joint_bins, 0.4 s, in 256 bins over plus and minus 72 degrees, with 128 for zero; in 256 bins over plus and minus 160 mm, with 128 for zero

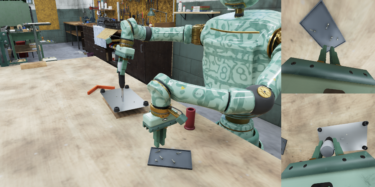R joints 101 49 -77 100 115 -112 86, 579 -255 974, 27 0 -96, 0 -100 0, 31. L joints 75 17 -56 67 100 -122 -6, 612 138 816, -1 -5 -100, 100 4 -1, 12. Torso joints 239. Base. Camera 958 655 1251, -44 -82 -37, -88 48 -2

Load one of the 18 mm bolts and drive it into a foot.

128 128 128 128 128 128 128 1 127 126 127 123 121 131 114 28 128 128 128 128
